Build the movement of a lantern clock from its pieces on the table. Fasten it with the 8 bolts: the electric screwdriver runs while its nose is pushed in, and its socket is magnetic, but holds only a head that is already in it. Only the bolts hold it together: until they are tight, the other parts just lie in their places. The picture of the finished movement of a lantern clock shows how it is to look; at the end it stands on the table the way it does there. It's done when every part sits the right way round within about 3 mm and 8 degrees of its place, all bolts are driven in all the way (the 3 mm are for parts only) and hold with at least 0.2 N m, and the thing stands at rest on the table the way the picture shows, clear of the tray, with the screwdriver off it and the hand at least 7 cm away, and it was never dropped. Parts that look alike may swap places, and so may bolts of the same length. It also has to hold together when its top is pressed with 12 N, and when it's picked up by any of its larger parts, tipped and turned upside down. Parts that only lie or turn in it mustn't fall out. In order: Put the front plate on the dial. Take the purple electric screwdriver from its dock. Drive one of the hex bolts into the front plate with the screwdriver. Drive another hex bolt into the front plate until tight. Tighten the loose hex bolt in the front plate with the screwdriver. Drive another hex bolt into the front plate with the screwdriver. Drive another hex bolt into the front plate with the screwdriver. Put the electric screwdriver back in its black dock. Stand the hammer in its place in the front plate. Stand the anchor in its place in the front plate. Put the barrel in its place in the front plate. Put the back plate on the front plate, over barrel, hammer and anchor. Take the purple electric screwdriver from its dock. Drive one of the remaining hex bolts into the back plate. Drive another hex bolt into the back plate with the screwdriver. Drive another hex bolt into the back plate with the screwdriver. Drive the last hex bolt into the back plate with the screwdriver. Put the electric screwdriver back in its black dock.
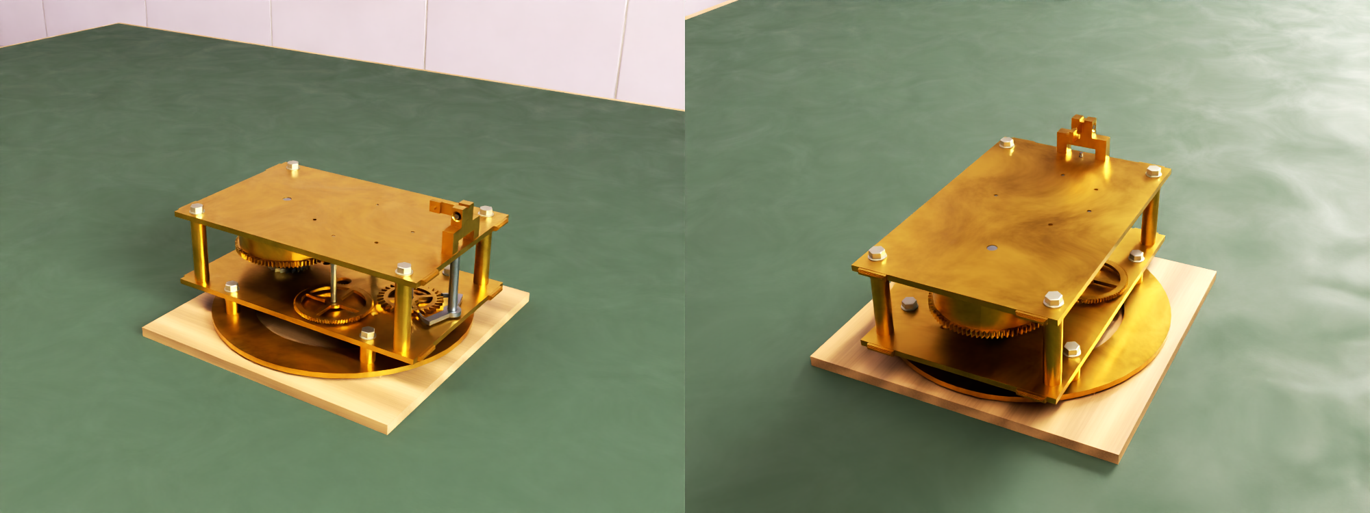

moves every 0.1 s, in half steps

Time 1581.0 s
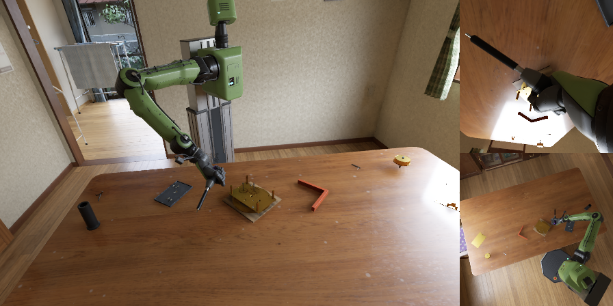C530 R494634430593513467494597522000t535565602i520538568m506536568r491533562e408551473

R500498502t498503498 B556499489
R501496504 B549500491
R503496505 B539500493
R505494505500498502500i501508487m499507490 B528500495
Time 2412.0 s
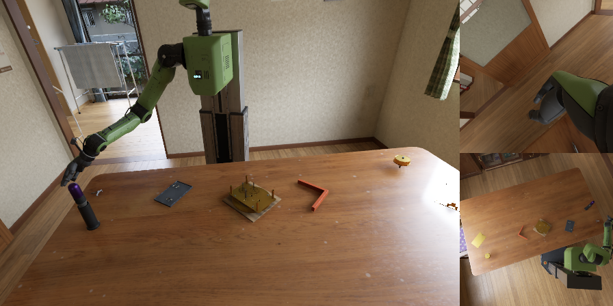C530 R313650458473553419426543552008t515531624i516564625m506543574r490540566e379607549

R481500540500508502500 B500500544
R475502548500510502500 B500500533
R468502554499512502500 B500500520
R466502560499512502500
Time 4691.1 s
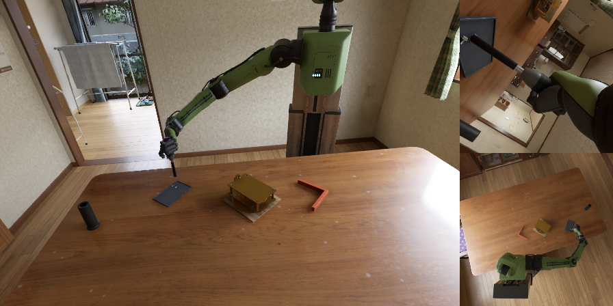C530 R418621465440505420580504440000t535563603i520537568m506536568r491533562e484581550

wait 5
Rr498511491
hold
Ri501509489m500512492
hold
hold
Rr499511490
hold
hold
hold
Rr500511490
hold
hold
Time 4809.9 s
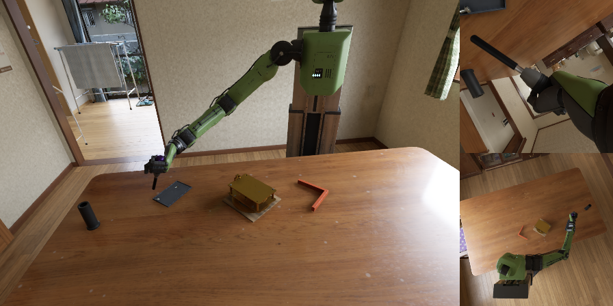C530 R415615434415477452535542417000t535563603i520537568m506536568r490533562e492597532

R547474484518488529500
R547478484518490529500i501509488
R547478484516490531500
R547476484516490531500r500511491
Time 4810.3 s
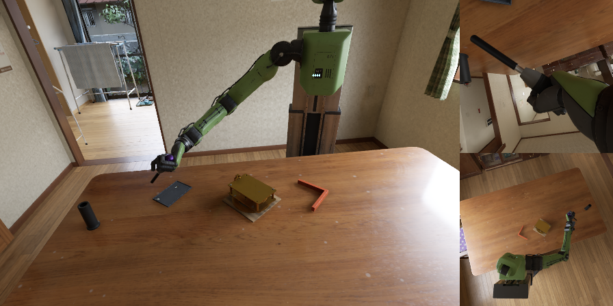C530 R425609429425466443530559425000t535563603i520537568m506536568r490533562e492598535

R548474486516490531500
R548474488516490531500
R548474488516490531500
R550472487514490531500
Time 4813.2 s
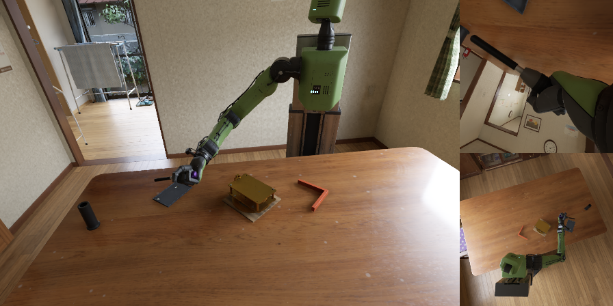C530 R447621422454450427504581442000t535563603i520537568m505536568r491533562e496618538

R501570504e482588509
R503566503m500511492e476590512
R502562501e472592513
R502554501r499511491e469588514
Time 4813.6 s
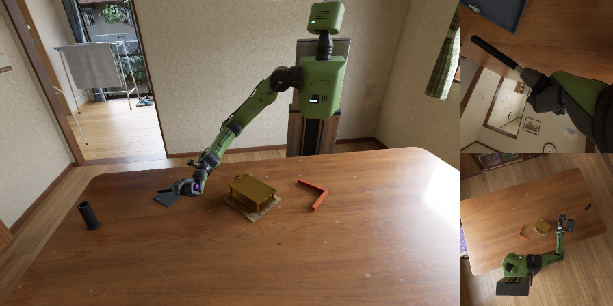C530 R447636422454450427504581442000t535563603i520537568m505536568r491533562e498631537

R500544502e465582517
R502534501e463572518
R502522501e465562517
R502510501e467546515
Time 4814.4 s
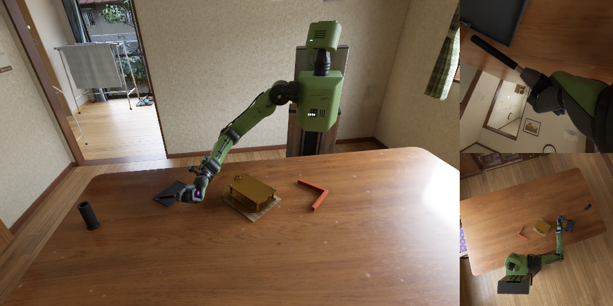C530 R447642422454450427504581442000t535563603i520537568m505536568r491533562e494643539

Ri501509488e493506504
R500500502e493506504
hold
hold
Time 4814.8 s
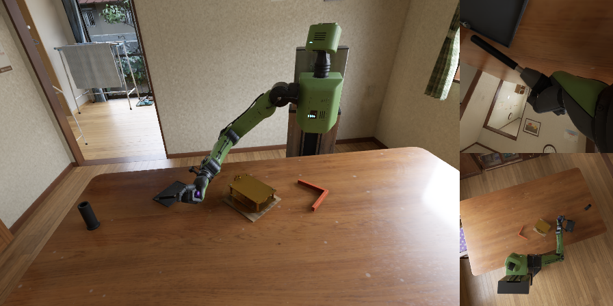C530 R447642423454450427504581442000t535563603i520537568m505536568r491533562e494644539

hold
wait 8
Rm500512492
Rr498511491
hold
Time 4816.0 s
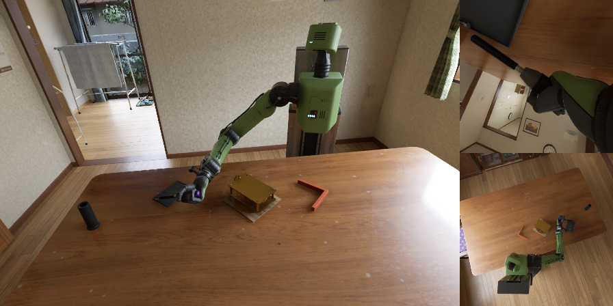C530 R447642422454450427504581442000t535563603i520537568m506536568r490533562e494644539

hold
hold
Rr499511491
hold
Rm500511491
hold
hold
hold
hold
Rr500511491
hold
hold
hold
hold
hold
hold
hold
Rr499511491
hold
hold
hold
hold
hold
hold
hold
hold
Rr498511491
hold
hold
hold
hold
hold
hold
Rr499511491
hold
hold
hold
Rr500511491
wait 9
Rr499510490
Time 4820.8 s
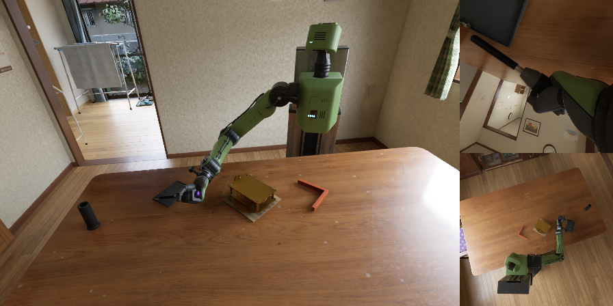C530 R447642422454450427504581442000t535563603i520537568m506536568r491533562e494644539

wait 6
Rr498511491
hold
hold
Rm499511492
Rr499511491
hold
hold
hold
Rm500511491
Rr500511491
hold
hold
hold
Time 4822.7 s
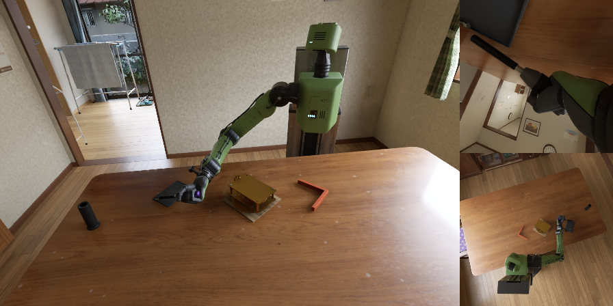C530 R447642422454450427504581442000t535563603i520537568m505536568r490533562e494644539

hold
hold
hold
hold
hold
Rr499511491
hold
hold
hold
Rm500511491
hold
hold
hold
hold
hold
hold
hold
hold
hold
Rr498511491
Rm501511492
hold
hold
hold
Rr499511491
Rm500511491
hold
hold
Rm499511492
hold
hold
Rr500511491
hold
hold
Rm500511491
hold
hold
hold
hold
hold
Rr499511491
hold
hold
hold
hold
hold
hold
hold
hold
Rr498510491
hold
hold
hold
hold
hold
hold
Rr500511491
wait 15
R501502504502500500500
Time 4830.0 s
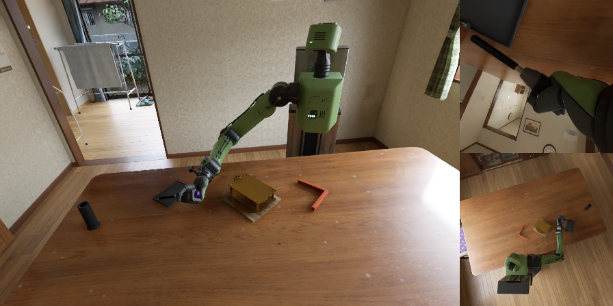C530 R447643422454450427504581442000t535563603i520537568m505536568r491533562e494644539

R500506506r499510490
R501512510504498499500
R501514512
R502514508
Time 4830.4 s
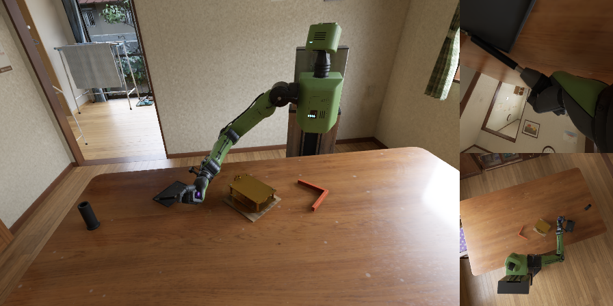C530 R446645424454451426505582443000t535563603i520537568m505536568r491533561e494643540

R500510502
R502508500
R500506500i502509489
R496504501r499511491
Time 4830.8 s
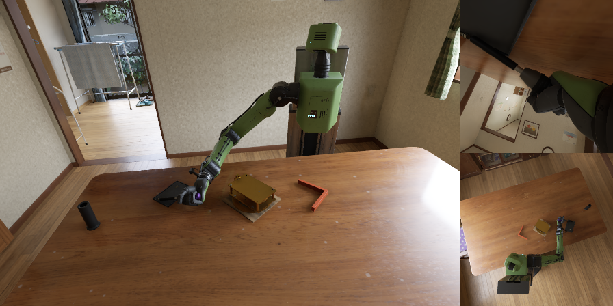C530 R447647424455451426504582443000t535563603i520537568m505536568r491533561e495645540

R492502502
R492500502500498498500
R490498502i501509489
R488496503
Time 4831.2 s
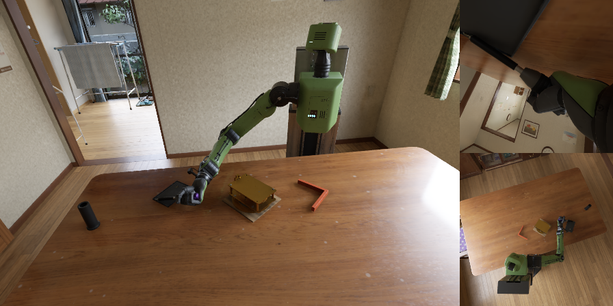C530 R445647424455450426504582443000t535563603i520537568m505536568r491533562e494644540

R488496503500500498500
R491498504
R493498504
R495500505
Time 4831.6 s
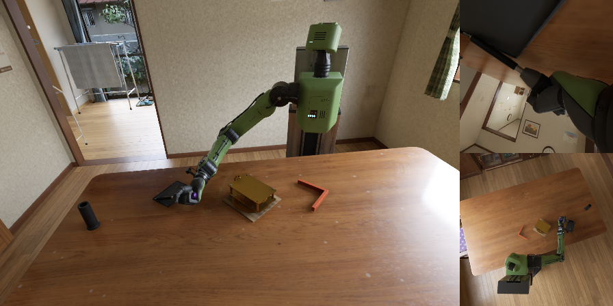C530 R443647425455450426504582443000t535563603i520537568m505536568r491533562e493643540

R495498503
R495498503
R495498503
R497498503
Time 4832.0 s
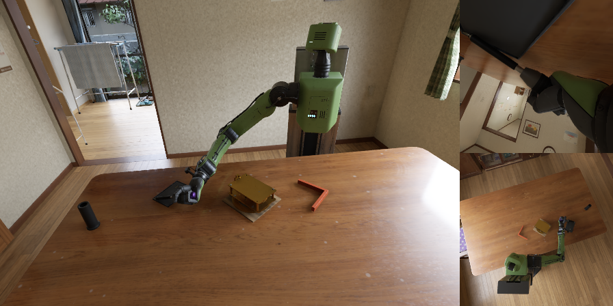C530 R442646426454450426504582443000t535563603i520537568m505536568r491533562e493642541

R497500503m501511492
R497500503
hold
hold
hold
hold
Rm500511491
hold
Rm499511491
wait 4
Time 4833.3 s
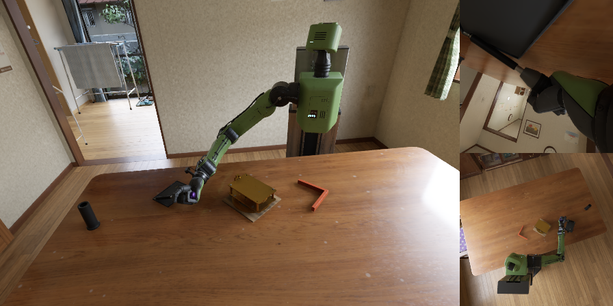C530 R441646426454451426504582443000t535563603i520537568m505536568r491533562e493642540

hold
hold
hold
hold
hold
hold
hold
hold
Ri501509488
hold
hold
hold
hold
hold
Rm501511492
hold
hold
hold
hold
hold
Rm500511492
hold
hold
Ri501509489m499511491
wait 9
Rm500511492
hold
hold
hold
hold
Rm501511491
hold
hold
hold
hold
hold
Rm500511491
hold
hold
hold
hold
Rm499511492
hold
hold
Rr500511491
Rm500511491
hold
hold
hold
hold
hold
hold
hold
hold
Rr499510490
hold
hold
hold
hold
hold
hold
Rm501511491
hold
hold
hold
hold
hold
Rm500511492r499511491
hold
hold
Rm499511491
hold
hold
hold
Ri502509488
hold
hold
hold
hold
hold
Ri501509488m500511491
hold
hold
hold
hold
hold
hold
Rm501511492
hold
hold
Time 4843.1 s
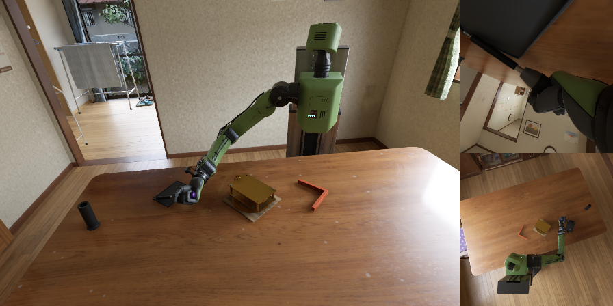C530 R441646426454451426504582443000t535563603i520537568m506536568r491533562e493642540

hold
R495502503
R493504504500498500500m500511491
R491504504
hold
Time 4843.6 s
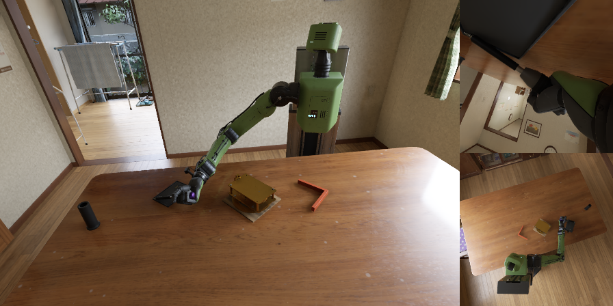C530 R441646426453450427504582442000t535563603i520537568m506536568r491533562e493642540

hold
hold
R501502504m499511491
R509502502
R511502501
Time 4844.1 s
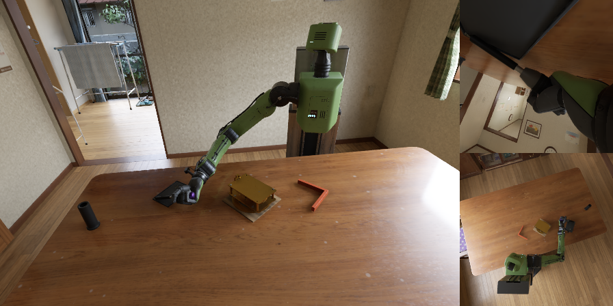C530 R441647426454451426504582443000t535563603i520537568m505536568r491533562e493642540

R508500500
R502498501
R497498503
R495500503
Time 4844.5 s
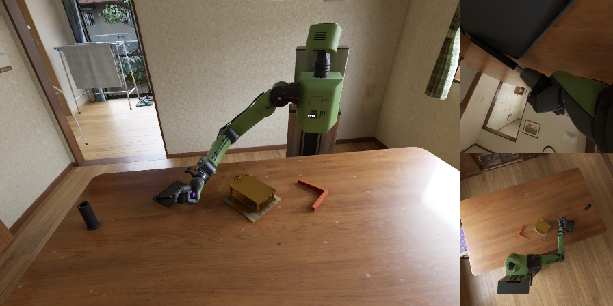C530 R441647426455450426504582443000t535563603i520537568m505536568r491533562e493642541

hold
Rr499510490
hold
Ri501509489
Rm501511492
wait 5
Rm500511491
hold
hold
hold
hold
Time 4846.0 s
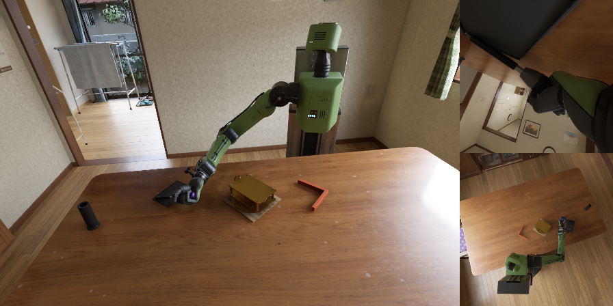C530 R441647426454450426504582443000t535563603i520537568m505536568r491533562e493642541

Rm499511492
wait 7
Rm500511491
Rr500511491
hold
hold
hold
hold
hold
Rr499511491
Rm501511491
hold
hold
hold
hold
hold
Rm500511492
hold
hold
hold
Rm499511491
hold
Rr498510491
hold
hold
R500498502
hold
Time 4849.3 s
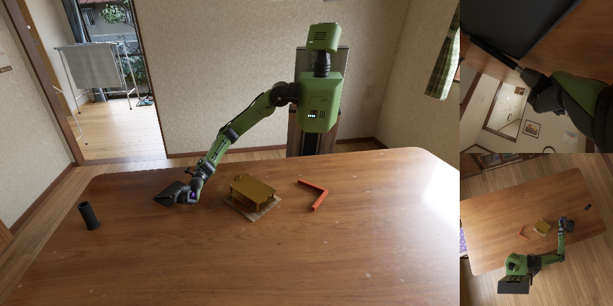C530 R441647426454450426504582443000t535563603i520537568m505536568r490533562e493642541

hold
Rr500511490
hold
hold
Rm501511491
hold
hold
hold
hold
hold
hold
hold
hold
Rm499511491
hold
hold
hold
hold
hold
hold
hold
hold
Rm500511491
hold
Rr499511491
hold
hold
hold
hold
hold
hold
Rm501511492
hold
hold
hold
Rm500511491
hold
Ri501509488
hold
hold
hold
hold
Rm499511491
hold
hold
hold
hold
hold
hold
Rm500511491
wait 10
Rm501511491
hold
hold
hold
hold
Rm500511491
hold
hold
hold
R502498501
R505494503501498498500
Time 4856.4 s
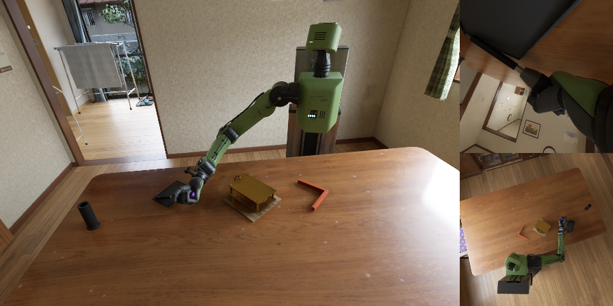C530 R441647426454451426504582443000t535563603i520537568m506536568r491533562e492642541

R509492504i502509488m499511491
R511488501
R510484499502498500500
R510480499
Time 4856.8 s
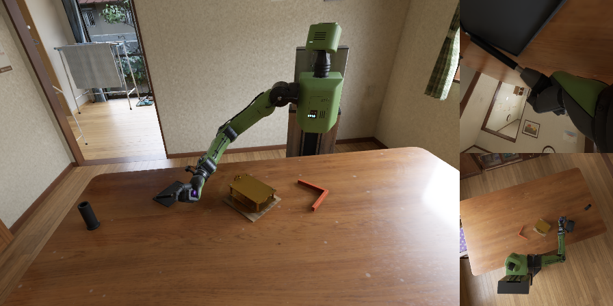C530 R443644426455451425505582443000t535563603i520537568m505536568r491533562e491640542

R511476501
R511470501504500499500
R511470501i501509488
R509476502
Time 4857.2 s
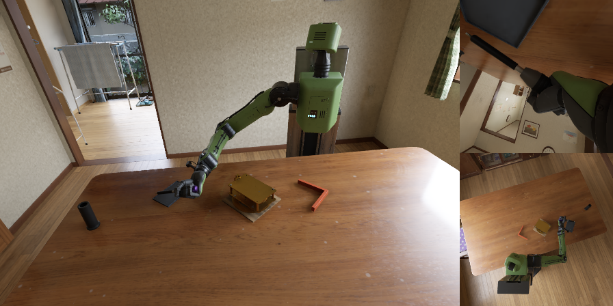C530 R445639426454453425506583444000t535563603i520537568m505536568r491533562e489637544

R505486503502498500500
hold
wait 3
Rm500511491
hold
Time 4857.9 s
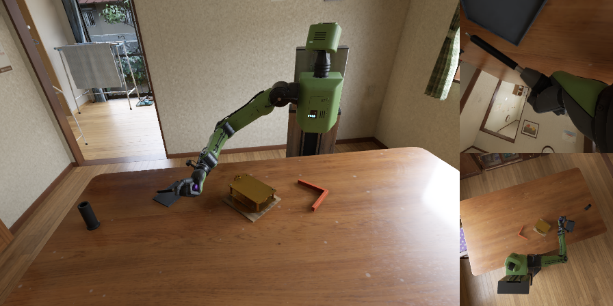C530 R445638426455453424506583444000t535563603i520537568m505536568r491533562e488635544

hold
hold
hold
Ri501509488
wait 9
Rm501511492
hold
hold
Rm500511491
hold
hold
hold
Ri500509488r498510490
Rm499511491
hold
hold
